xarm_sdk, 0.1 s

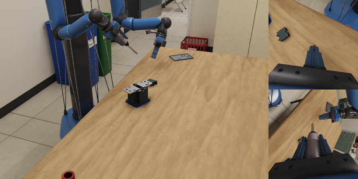R 404 25 247, 9 70 -71, 0 71 70, 35. L 404 264 91, 7 -51 -86, -74 55 -39, 3. Base. Camera 1642 -910 737, -69 56 -46, 64 77 -2
right.set_servo_cartesian([404.3, 24.6, 247.0, 135.2, 3.6, 176.5])
right.set_gripper_position(315)
left.set_servo_cartesian([403.6, 264.1, 91.1, -155.4, -19.6, -135.5])
left.set_gripper_position(29)
base.move(0.0, 0.0, 0.0)

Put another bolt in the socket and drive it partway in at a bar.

right.set_servo_cartesian([404.0, 26.6, 245.2, 135.1, 3.6, 176.5])
right.set_gripper_position(239)
left.set_servo_cartesian([402.1, 230.6, 97.3, -160.6, -29.6, -120.1])
left.set_gripper_position(49)
base.move(0.0, 0.1, 0.0)
